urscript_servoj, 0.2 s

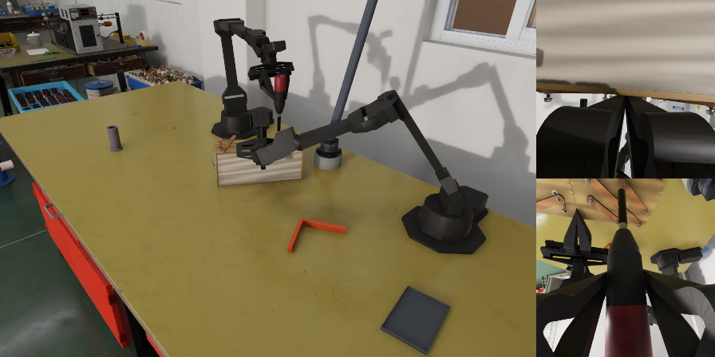R joints 73 -18 111 1 40 -1, 179 -75 277, 20 70 -68, -96 28 1, 36. L joints 49 38 77 78 72 -111, 273 -65 135, -57 -76 -31, 80 -60 -1, 0. Camera 1002 781 664, -58 -64 -50, -74 67 1
servoj([1.2713, -0.3130, 1.9368, 0.0211, 0.6992, -0.0189]) # right
rq_move(117) # right
servoj([0.8575, 0.6676, 1.3451, 1.3600, 1.2528, -1.9317]) # left
rq_move(255) # left

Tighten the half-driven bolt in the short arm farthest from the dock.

servoj([1.2727, -0.3130, 1.9452, 0.0270, 0.6920, -0.0234]) # right
rq_move(156) # right
